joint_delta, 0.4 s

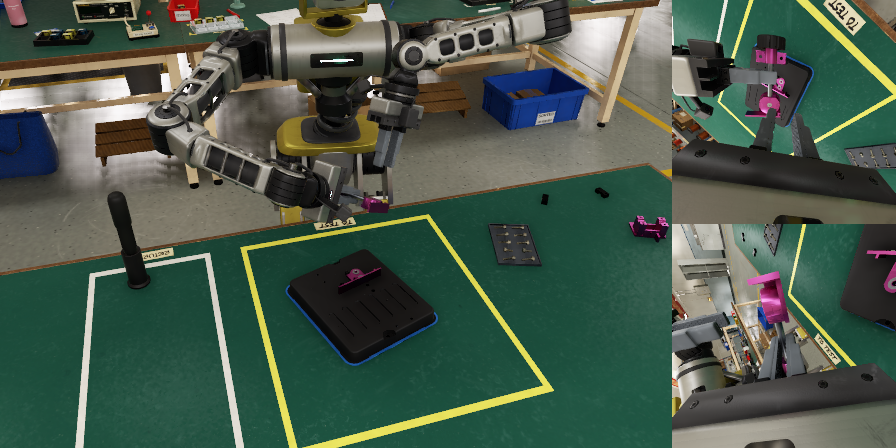R joints 80 28 -89 81 -38 78 -5, 388 4 179, -57 64 -51, 42 -31 -85, 8. L joints 122 41 -106 131 -88 64 -54, 370 71 247, 34 -25 -91, -51 77 -40, 23. Torso joints 368. Base. Camera 1365 -127 841, -80 8 -60, 10 99 0

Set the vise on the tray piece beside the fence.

R500500500500501500500492 L468436480502366447698500 B500500500
